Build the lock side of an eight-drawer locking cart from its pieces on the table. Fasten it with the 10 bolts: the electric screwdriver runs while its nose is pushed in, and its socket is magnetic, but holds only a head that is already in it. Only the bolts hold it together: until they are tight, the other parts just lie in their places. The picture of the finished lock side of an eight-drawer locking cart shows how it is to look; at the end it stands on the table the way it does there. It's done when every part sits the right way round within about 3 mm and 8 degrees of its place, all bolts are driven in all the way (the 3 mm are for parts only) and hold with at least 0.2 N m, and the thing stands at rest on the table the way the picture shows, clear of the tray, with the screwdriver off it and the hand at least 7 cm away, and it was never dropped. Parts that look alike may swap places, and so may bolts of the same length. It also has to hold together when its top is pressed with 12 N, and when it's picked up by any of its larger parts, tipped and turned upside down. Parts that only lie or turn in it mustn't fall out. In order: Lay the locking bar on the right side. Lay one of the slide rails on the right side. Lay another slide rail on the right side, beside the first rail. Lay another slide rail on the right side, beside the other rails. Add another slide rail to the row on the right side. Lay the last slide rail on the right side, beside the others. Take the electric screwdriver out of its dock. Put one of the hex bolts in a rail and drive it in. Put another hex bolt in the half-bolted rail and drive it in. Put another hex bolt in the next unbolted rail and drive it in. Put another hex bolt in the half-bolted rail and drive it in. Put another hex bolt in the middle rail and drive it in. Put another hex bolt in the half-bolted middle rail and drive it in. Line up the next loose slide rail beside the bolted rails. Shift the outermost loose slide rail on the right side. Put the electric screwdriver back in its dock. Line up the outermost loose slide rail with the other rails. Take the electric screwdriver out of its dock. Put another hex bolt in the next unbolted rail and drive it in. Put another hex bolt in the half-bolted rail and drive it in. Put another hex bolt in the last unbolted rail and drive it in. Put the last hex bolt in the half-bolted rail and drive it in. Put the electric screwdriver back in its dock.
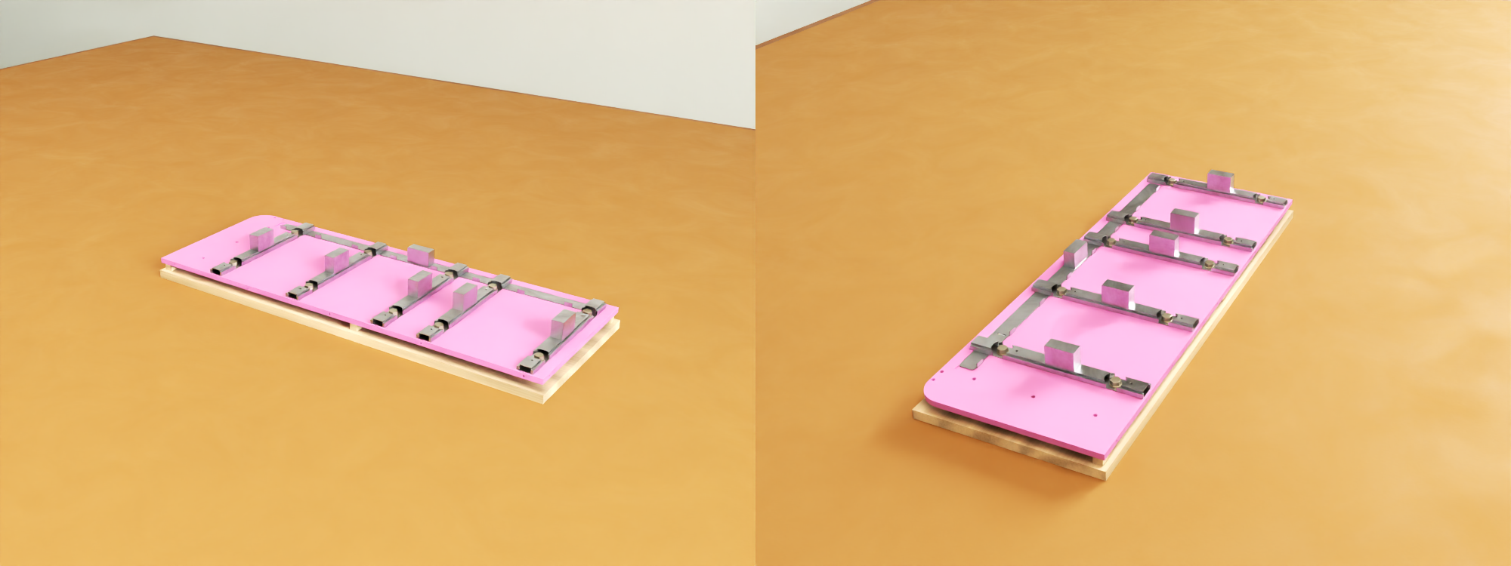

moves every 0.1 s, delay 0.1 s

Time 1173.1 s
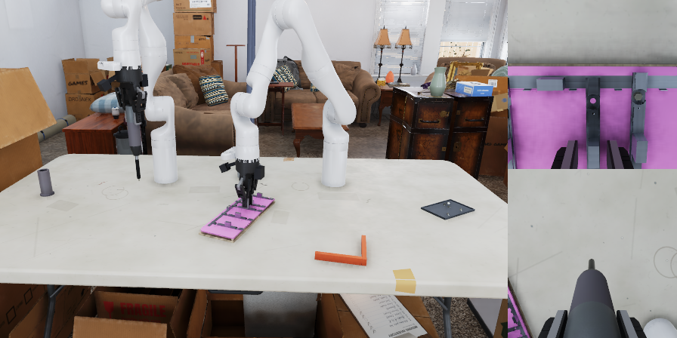C519 R413568557500600501424499565038e415470633 L498637561500600501542499591023e529492591

hold
L500500500500500500477
hold
hold
hold
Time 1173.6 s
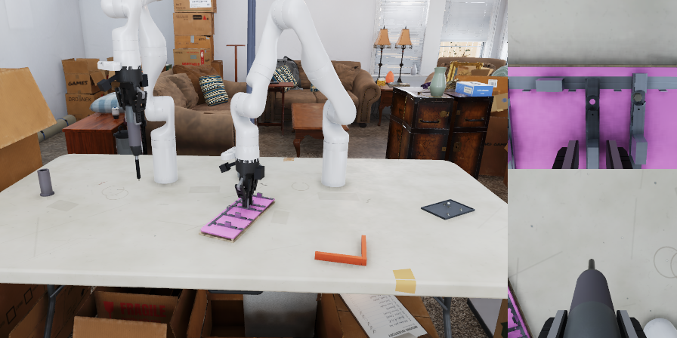C519 R413568557500600501424499565038e415470633 L498637560500600501542499591008e529492591

hold
hold
hold
hold
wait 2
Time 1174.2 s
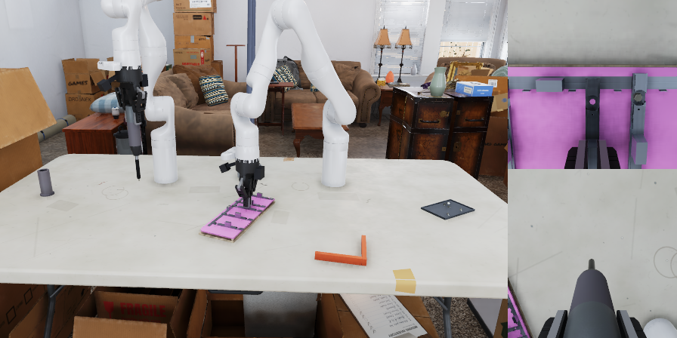C519 R413568557500600501424499565038e415470633 L498637560500600501542499591007e529492591

hold
hold
hold
hold
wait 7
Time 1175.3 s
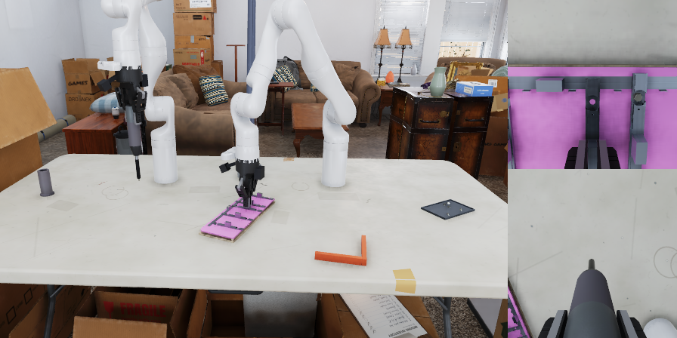C519 R413568557500600501424499565038e415470633 L498637560500600501542499591007e529492591

hold
hold
hold
hold
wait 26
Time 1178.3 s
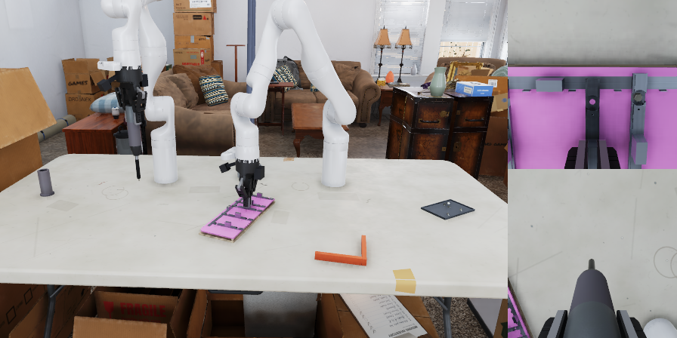C519 R413568557500600501424499565038e415470633 L498637560500600501542499591007e529492591

hold
hold
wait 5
L500498500
L499497501
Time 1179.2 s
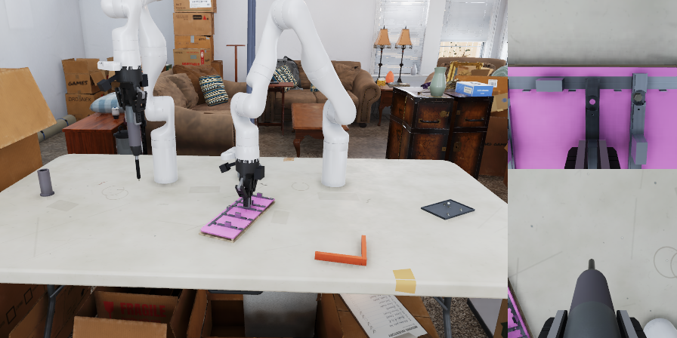C519 R413568557500600501424499565038e415470633 L498637560500600501542499591007e529492591

L498498501
L498500502
L498502501
L499503500
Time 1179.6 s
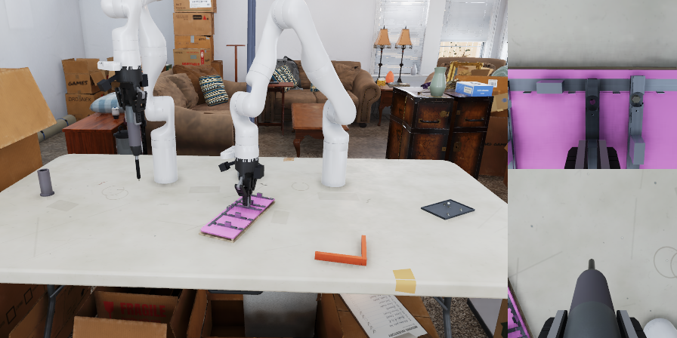C519 R413568557500600501424499565038e415470633 L498637561500600501541499591007e529492592

hold
hold
hold
hold
hold
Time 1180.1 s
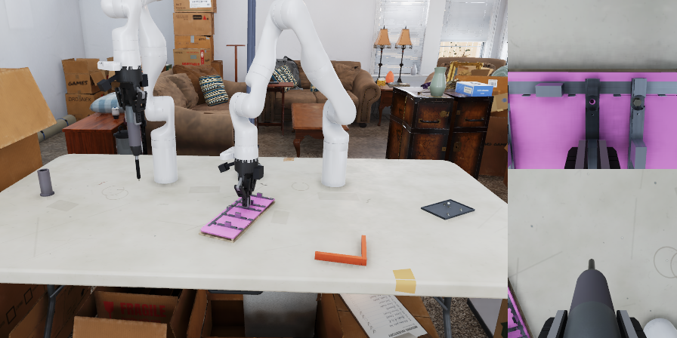C519 R413568557500600501424499565038e415470633 L497637561500600501542499591007e529492591

hold
hold
hold
hold
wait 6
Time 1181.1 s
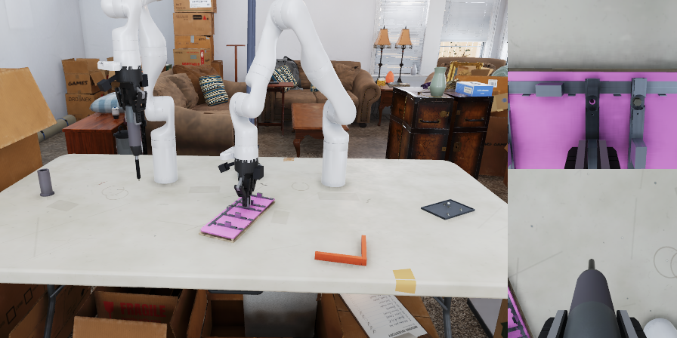C519 R413568557500600501424499565038e415470633 L497637561500600501542499591007e529492591

hold
hold
hold
hold
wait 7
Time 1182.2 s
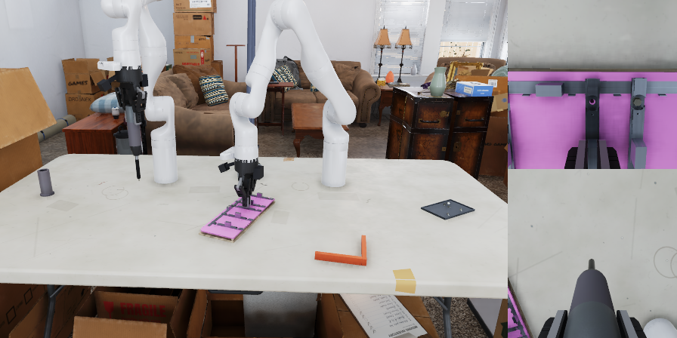C519 R413568557500600501424499565038e415470633 L497637561500600501542499591007e529492591

hold
hold
hold
hold
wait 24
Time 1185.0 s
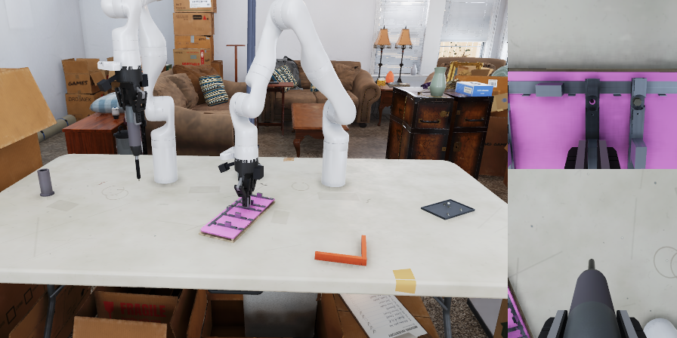C519 R413568557500600501424499565038e415470633 L497637561500600501542499591007e529492591

hold
hold
hold
hold
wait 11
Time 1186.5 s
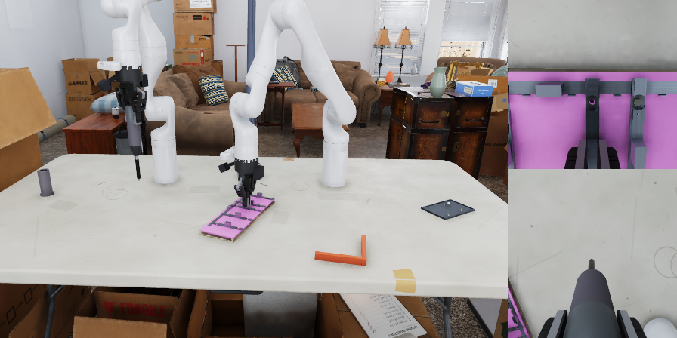C519 R413568557500600501424499565038e415470633 L497637561500600501542499591007e529492591

hold
L500501500500500500515
L500501500500500500512
hold
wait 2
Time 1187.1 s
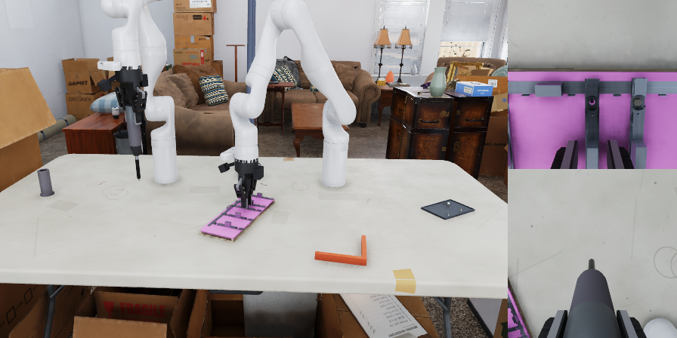C519 R413568557500600501424499565038e415470633 L497638561500600501542499591019e529492591

hold
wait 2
L500498500
L500495501
L499492500500500501500
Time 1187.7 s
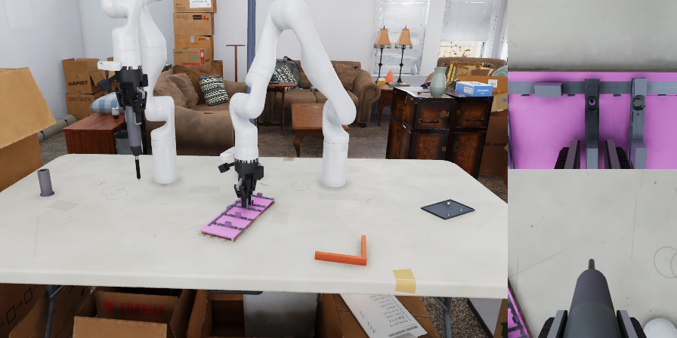C519 R413568557500600501424499565038e415470633 L497637561500600501542499591019e529492592

L499491500502500504500
R503499500 L500491500504500508500
R513499501 L501491500506500513500
R523500503 L501492500508500516481
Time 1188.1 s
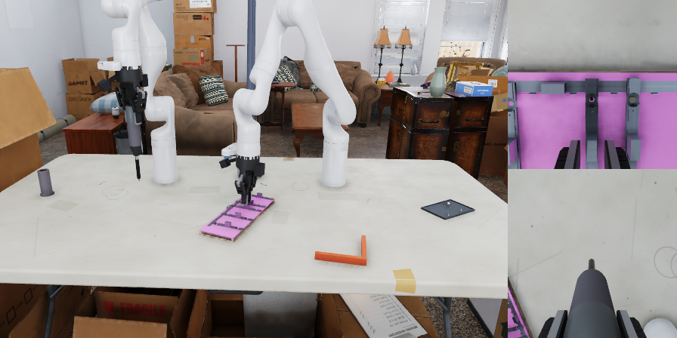C519 R413568557500600501424500565038e415470633 L497634561492600504542500591019e539489587

R527501503 L503493498508499517500
R527502502 L503493498508500518500
R529501502 L505495498509500518500
R530501503 L506497497509500518500
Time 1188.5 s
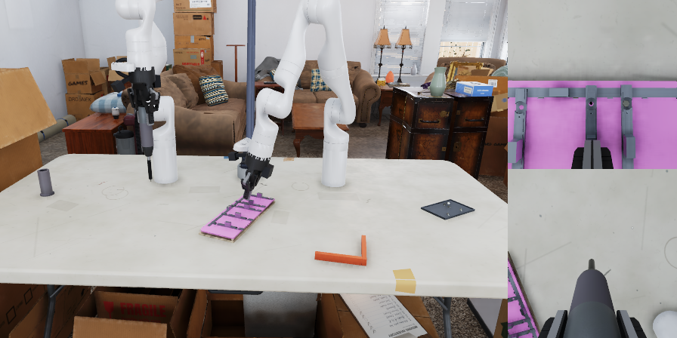C519 R425569558500600501424499565038e415470633 L498631561469594514542500591000e560490572

R529501503 L506498497509500518500
R529501503 L506498496509500518500
R529501502 L505500496509500518500
R529500502 L505501496508500518500
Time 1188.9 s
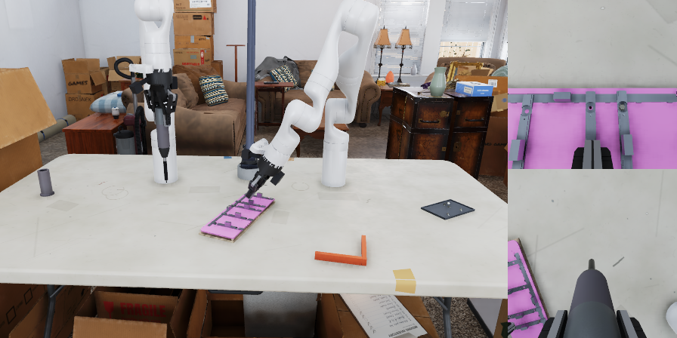C519 R435570559500600501424499565038e416470633 L501630560450583524542500591000e579497560

R529500503 L505502498508500518500e558546467
R530500504 L505503497508500518500
R529501505 L504506497508500517500
R528502505 L503508498507499514500
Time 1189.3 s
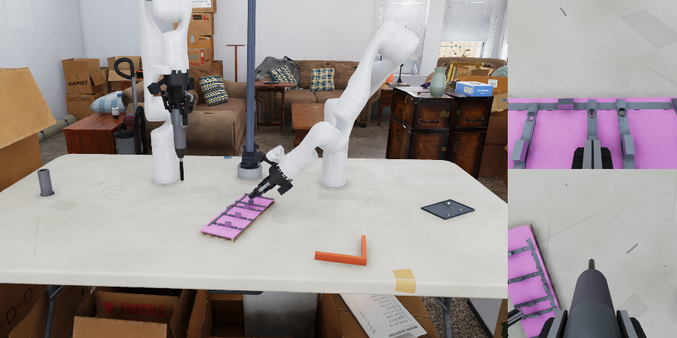C519 R448571561500600501424499565038e417470630 L503630558432566532542501591000e602515547

R528502504 L500510500504500508500
R529502504 L500511501
R529501503 L500511501
R528501503 L501509500
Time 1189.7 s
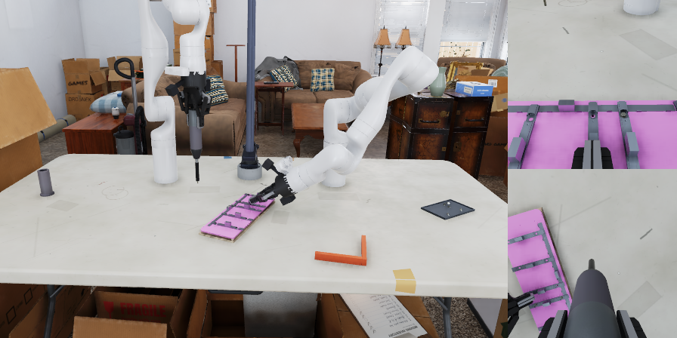C519 R460572563500600501424499565038e419471626 L503634558424554535542500591000e613530541

R529500503
R529501503 L500501500
R529502504
R528503503
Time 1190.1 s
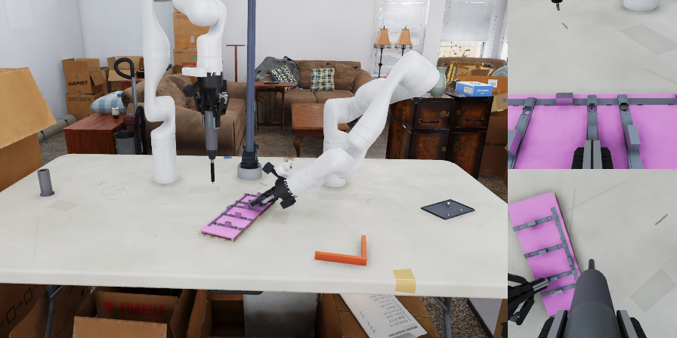C519 R472573564499600501424499565038e423472621 L504636558424554535542500591000e613532540

R528505503 L500500500
R527508502
R524513502
R520518501
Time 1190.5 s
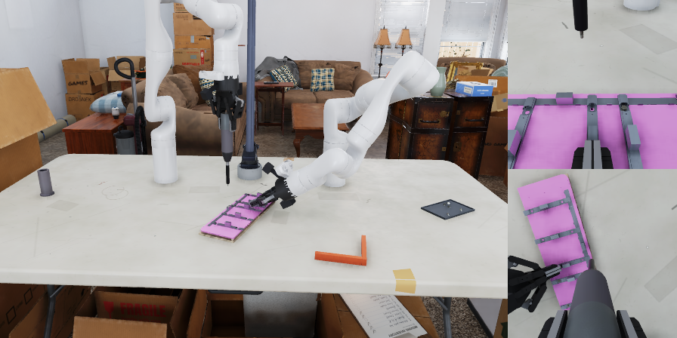C519 R485576565499600501424499565038e430474615 L504636558424555535542500591000e613532540

R513523500
R506525500
R501523500
R499517500
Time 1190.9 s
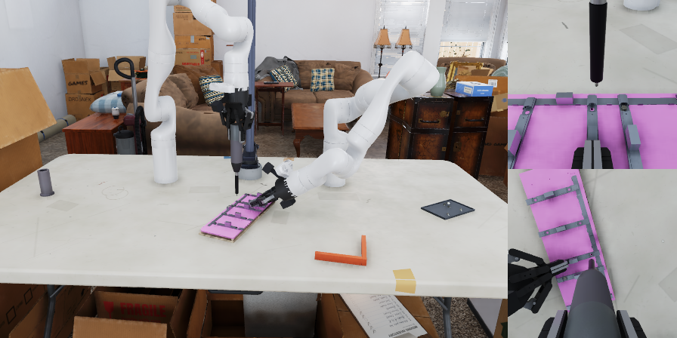C519 R490585565500600501424499565038e434475611 L504636558424555535542500591000e613532540

R499507500
hold
R500498500
hold
hold
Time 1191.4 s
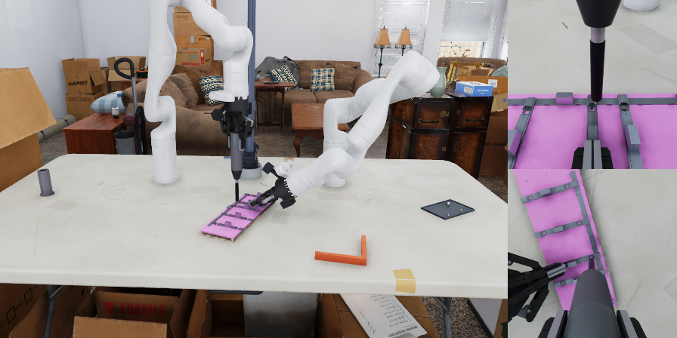C519 R490590566500600501424499565038e435475610 L504636558424554535542500591000e613532540

hold
hold
hold
hold
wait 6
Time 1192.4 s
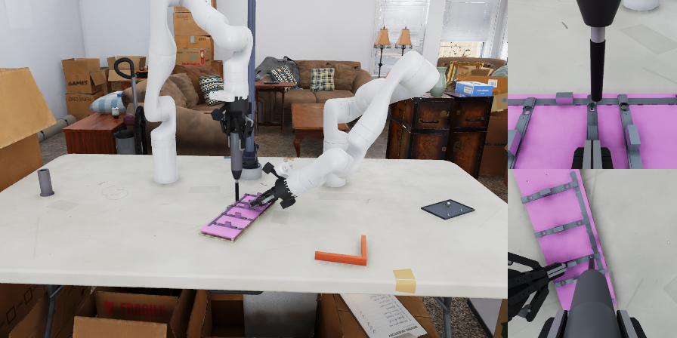C519 R490590566500600501424499565038e435475610 L504636558424554535542500591000e613532540

hold
hold
hold
hold
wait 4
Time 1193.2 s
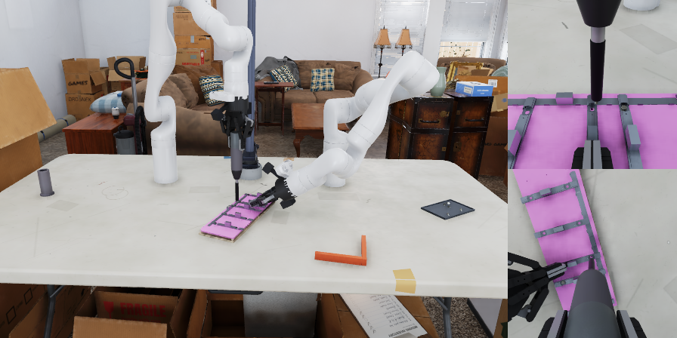C519 R490590566500600501424499565038e435475610 L504636558424554535542500591000e613532540

hold
hold
hold
hold
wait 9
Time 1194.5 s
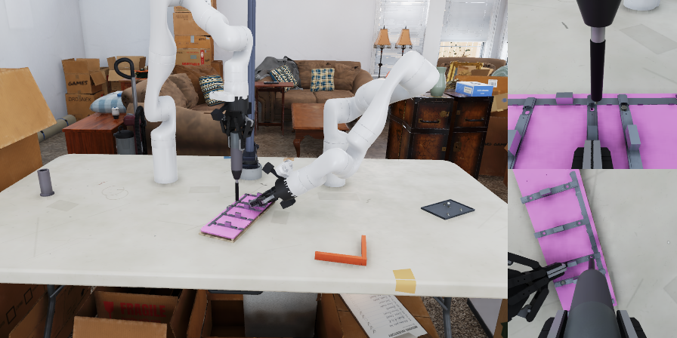C519 R490590566500600501424499565038e435475610 L504636558424554535542500591000e613532540

hold
hold
hold
hold
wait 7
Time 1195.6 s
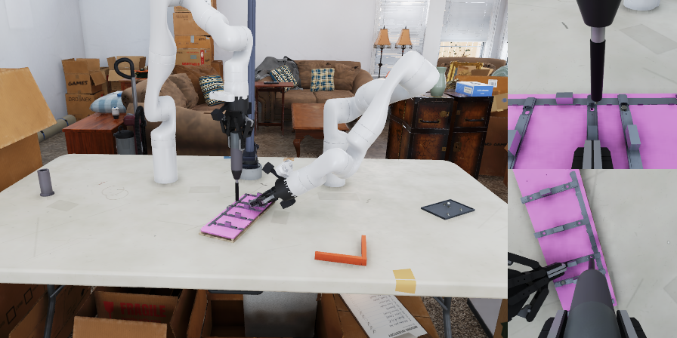C519 R490590566500600501424499565038e435475610 L504636558424554535542500591000e613532540

hold
hold
hold
hold
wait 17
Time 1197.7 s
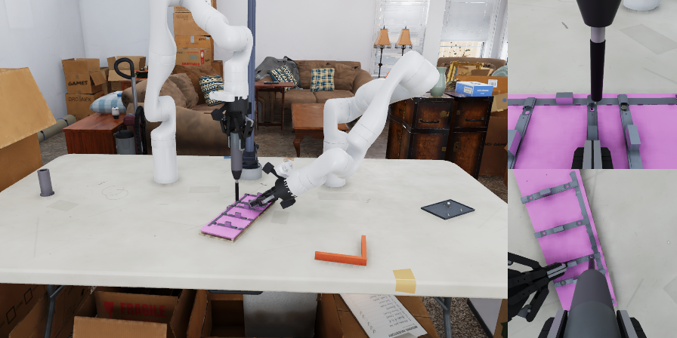C519 R490590566500600501424499565038e435475610 L504636558424554535542500591000e613532540

hold
hold
hold
hold
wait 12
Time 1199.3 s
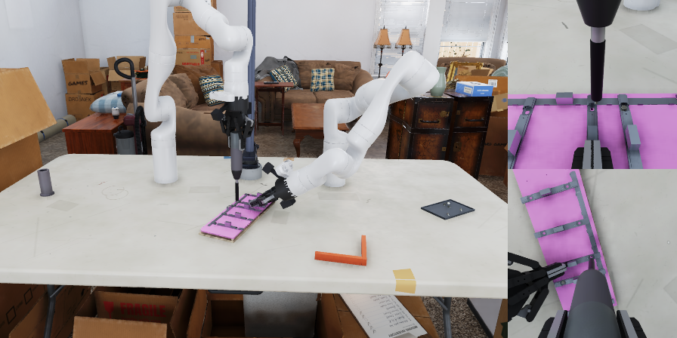C519 R490590566500600501424499565038e435475610 L504636558424554535542500591000e613532540

hold
hold
hold
hold
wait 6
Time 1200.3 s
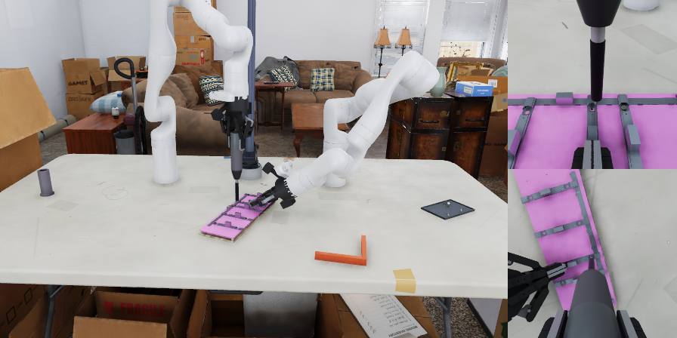C519 R490590566500600501424499565038e435475610 L504636558424554535542500591000e613532540

hold
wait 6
L500501500
L501504499
L501506498
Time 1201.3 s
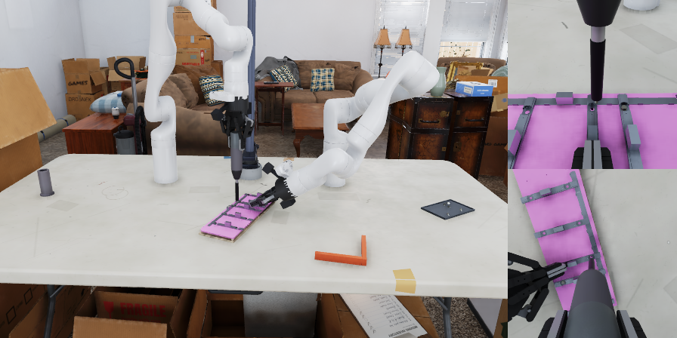C519 R490590566500600501424499565038e435475610 L504637558424554535542500591000e613532540

L502507498
L502507498
L502508498
L502508498500499499500
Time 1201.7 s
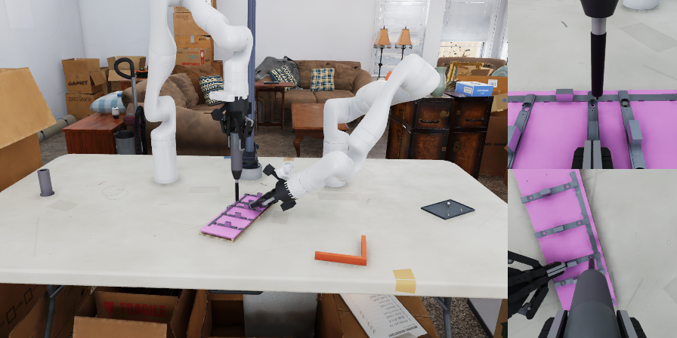C519 R490590566500600501424499565038e435475610 L504638558424553536543501590000e613534539

L502507499
hold
hold
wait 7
Le519519499
